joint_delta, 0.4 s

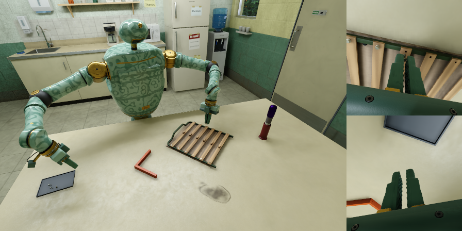R joints 47 77 -42 83 -107 96 37, 455 -484 82, 5 37 -93, -92 -35 -18, 9. L joints 77 61 -81 106 104 -85 4, 494 286 57, 9 -17 -98, 90 43 1, 5. Torso joints 258. Base. Camera 1150 -319 692, -73 40 -55, 50 87 -3

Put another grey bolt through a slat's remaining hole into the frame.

R594440472279372598699501 L498498499499496503500501
